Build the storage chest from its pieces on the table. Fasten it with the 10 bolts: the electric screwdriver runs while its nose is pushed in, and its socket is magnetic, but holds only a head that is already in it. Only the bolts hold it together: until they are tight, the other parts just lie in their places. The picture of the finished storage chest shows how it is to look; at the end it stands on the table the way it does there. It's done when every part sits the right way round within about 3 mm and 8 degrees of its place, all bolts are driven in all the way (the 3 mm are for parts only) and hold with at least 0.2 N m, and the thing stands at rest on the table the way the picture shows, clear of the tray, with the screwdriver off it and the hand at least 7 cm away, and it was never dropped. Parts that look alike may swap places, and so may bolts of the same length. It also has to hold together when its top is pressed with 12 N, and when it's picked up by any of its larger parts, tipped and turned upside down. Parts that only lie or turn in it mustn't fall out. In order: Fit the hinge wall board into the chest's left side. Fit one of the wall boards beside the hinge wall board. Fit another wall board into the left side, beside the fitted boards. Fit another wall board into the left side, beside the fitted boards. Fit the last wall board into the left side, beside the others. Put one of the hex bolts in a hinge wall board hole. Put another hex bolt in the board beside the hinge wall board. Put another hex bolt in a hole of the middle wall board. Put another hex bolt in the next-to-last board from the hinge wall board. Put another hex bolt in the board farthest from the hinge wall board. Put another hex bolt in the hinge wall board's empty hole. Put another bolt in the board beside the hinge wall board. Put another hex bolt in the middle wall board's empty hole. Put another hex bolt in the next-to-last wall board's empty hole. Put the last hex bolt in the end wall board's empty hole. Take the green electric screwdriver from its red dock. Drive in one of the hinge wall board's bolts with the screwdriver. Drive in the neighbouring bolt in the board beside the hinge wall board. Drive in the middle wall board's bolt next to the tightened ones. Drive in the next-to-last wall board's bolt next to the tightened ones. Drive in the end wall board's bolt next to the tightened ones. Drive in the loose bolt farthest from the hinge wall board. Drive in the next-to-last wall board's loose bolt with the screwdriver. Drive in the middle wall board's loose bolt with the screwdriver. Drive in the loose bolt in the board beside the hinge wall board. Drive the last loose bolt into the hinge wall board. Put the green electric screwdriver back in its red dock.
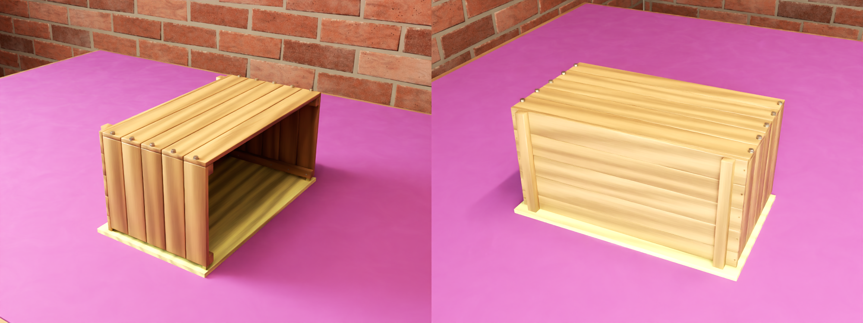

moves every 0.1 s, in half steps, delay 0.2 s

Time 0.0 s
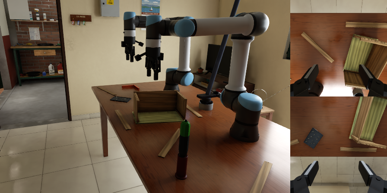C519 R475559602500600500537500407085 L510568516500600500463500593085

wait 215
L504506498500498500500
L511516496500494500500
L518530494500490500500
L526544494500484500461
L535560490500480500500
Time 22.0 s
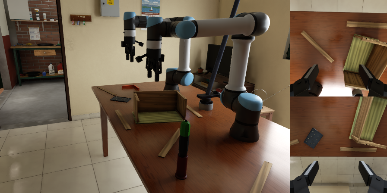C519 R475559602500600500537500407085 L512572516501600500459500591085

L542570488500476500500
L546578484500474500500
L547580482499472502500
L547578482499472502500
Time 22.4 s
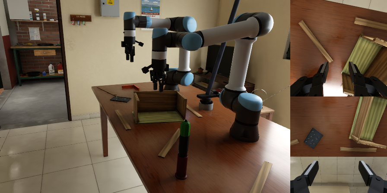C519 R475559602500600500537500407085 L522589512501600501442500581046

L547576482499472502500
L548578484500472500500
L547578482500472500500
L547578482500472500500
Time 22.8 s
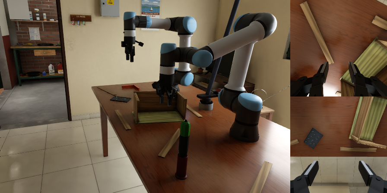C519 R475559602500600500537500407085 L532606509501600501426500567046

L547576482499474502500
L543574484497476500500
L537572487498478499500
L528568492500484500500
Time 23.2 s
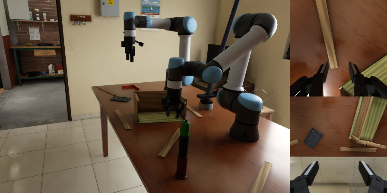C519 R475559602500600500537500407085 L542623505501600500414500551046

L521562494499488502500
L511550496
L503538500500498500500
L500526500
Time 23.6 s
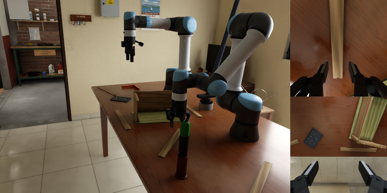C519 R475559602500600500537500407085 L545635504500600500411500545046

L500516500
hold
L500502500
hold
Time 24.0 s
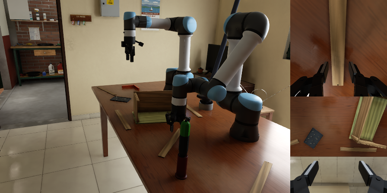C519 R475559602500600500537500407085 L545639504501600501410500544046

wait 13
L500502500
L501506498
L503510500
L501510498
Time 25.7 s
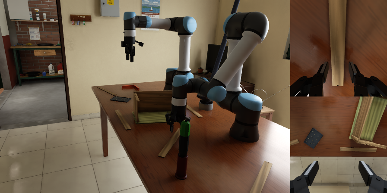C519 R475559602500600500537500407085 L545639504501600500410500544046

L501508498
L500506500
L500506500
L500506500
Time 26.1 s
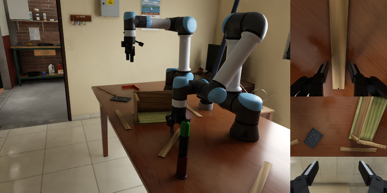C519 R475559602500600500537500407085 L546641503501600501410500544046

L500506500
hold
hold
L500500500499500502478
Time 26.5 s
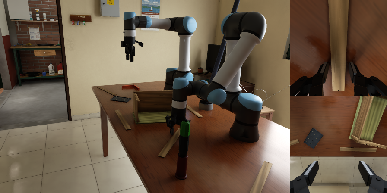C519 R475559602500600500537500407085 L546642503501600500410500544046

hold
L500500500500500500500
hold
L500502500
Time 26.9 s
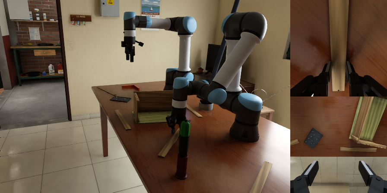C519 R475559602500600500537500407085 L546642503500600500410500544031

hold
L500500500500500500490
hold
hold
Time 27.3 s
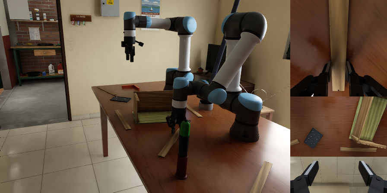C519 R475559602500600500537500407085 L546642503500600500410500544030

hold
L498500499
hold
hold
hold
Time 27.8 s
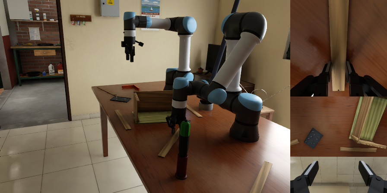C519 R475559602500600500537500407085 L546642503500600500410500544030

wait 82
R497502500500498500500 L500498500
R492508501500494500500 L500492500
R483516501500488500500 L502484501
R470528501500480500500 L502470504
